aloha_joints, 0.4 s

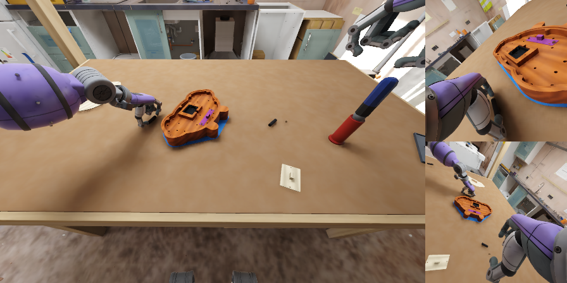R joints 121 70 -44 105 102 -92 -2, 483 -293 1033, 0 0 -100, 77 64 0, 31, tips 15 16 108, 16 79 108, 7 44 74, -10 40 66. L joints 125 55 -101 91 77 -40 17, 631 233 765, 2 1 -100, -91 42 -2, 29, tips 16 -16 107, 16 -78 108, 6 -44 74, -10 -40 65. Torso joints 265. Base. Head 0 50. Camera 204 0 1143, 64 0 -77, 0 -100 0
[2.177, 0.965, -1.771, 1.595, 1.347, -0.707, 0.302, 0.30, 0.016, -0.016, 0.107, 0.016, -0.078, 0.108, 0.006, -0.044, 0.074, -0.010, -0.040, 0.065, 2.106, 1.230, -0.777, 1.826, 1.773, -1.611, -0.038, 0.32, 0.015, 0.016, 0.108, 0.016, 0.079, 0.108, 0.007, 0.044, 0.074, -0.010, 0.040, 0.066, 0.265, 0.000, 0.000, 0.000, 0.000, 0.871]

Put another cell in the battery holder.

[2.186, 0.968, -1.765, 1.600, 1.353, -0.719, 0.299, 0.31, 0.016, -0.017, 0.107, 0.016, -0.078, 0.108, 0.006, -0.044, 0.074, -0.010, -0.040, 0.066, 2.106, 1.230, -0.777, 1.826, 1.773, -1.611, -0.038, 0.32, 0.015, 0.015, 0.108, 0.015, 0.079, 0.108, 0.007, 0.044, 0.074, -0.010, 0.040, 0.066, 0.265, 0.000, 0.000, 0.000, 0.000, 0.871]
